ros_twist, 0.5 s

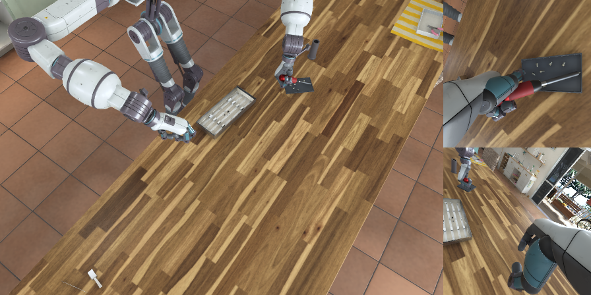R 558 -581 283, 0 0 -100, 86 51 0, 17, tips 25 32 133, 26 85 135, 9 55 93. L 731 57 64, 63 -39 -67, 72 -2 69, 0, tips 84 -118 98, 32 -41 84, 7 -40 73. Base. Camera 1125 -1093 1469, -30 42 -86, 82 58 0

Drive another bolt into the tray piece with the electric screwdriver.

right_twist: {linear: {x: 0.000, y: 0.000, z: 0.000}, angular: {x: 0.00, y: 0.00, z: 0.00}}
right_gripper: {position: 0.017}
right_thumb: {thumb_x: 0.000, thumb_y: 0.000, thumb_z: 0.000}
right_index: {index_x: 0.000, index_y: 0.000, index_z: 0.000}
right_middle: {middle_x: 0.000, middle_y: 0.000, middle_z: 0.000}
left_twist: {linear: {x: -0.010, y: -0.015, z: 0.032}, angular: {x: 0.00, y: 0.00, z: 0.00}}
left_gripper: {position: 0.000}
left_thumb: {thumb_x: 0.000, thumb_y: 0.000, thumb_z: 0.000}
left_index: {index_x: 0.000, index_y: 0.000, index_z: 0.000}
left_middle: {middle_x: 0.000, middle_y: 0.000, middle_z: 0.000}
cmd_vel: {linear: {x: 0.000, y: 0.000}, angular: {z: 0.000}}
